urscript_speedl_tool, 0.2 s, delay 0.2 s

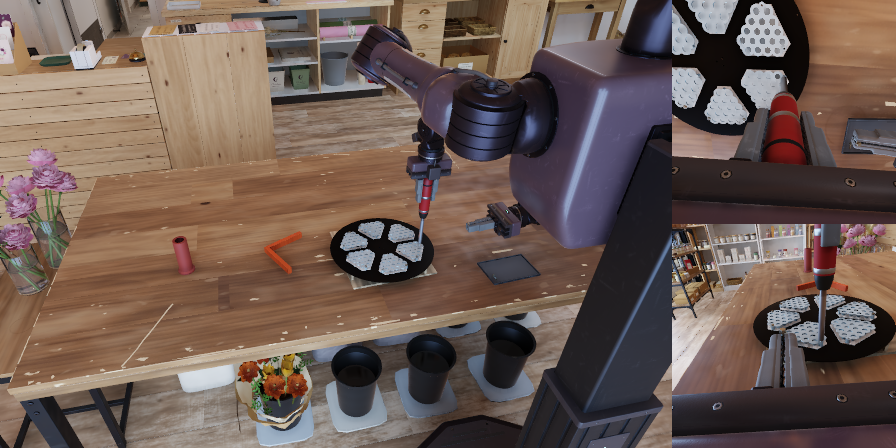R 376 763 1066, -97 12 -19, -20 0 98, 2. L 243 684 1102, 0 100 -1, 98 1 19, 29. Base. Camera 1644, -1 58 82, 100 1 0

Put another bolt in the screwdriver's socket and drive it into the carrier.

speedl(in_tool([0.000, 0.000, 0.000, 0.00, 0.00, 0.00]), a=5) # right
rq_move(255) # right
speedl(in_tool([0.004, 0.001, 0.002, 0.00, 0.00, 0.00]), a=5) # left
rq_move(254) # left
set_base([0.000, 0.000, 0.00])
